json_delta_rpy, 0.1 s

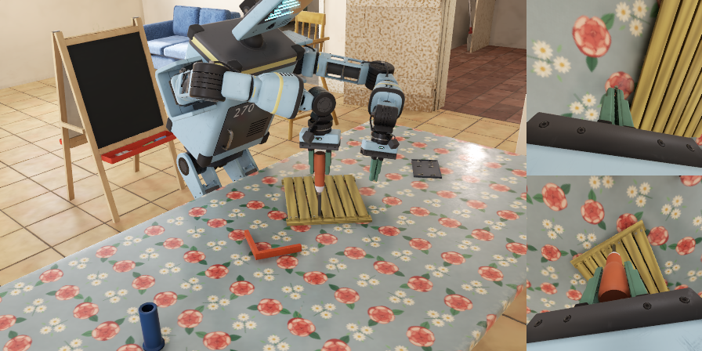R 532 -143 173, 0 0 -100, -86 -50 0, 34. L 537 133 49, 2 -27 -96, -68 -71 19, 3. Base. Camera 1414 -1212 810, -66 62 -43, 70 71 -4

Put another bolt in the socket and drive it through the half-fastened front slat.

{"right": {"grip": 0.00}, "left": {"position": {"x": -4.5, "y": -21.6, "z": 0.3}, "rotation": {"roll": -1.1, "pitch": -2.8, "yaw": -7.0}, "grip": 0.05}}
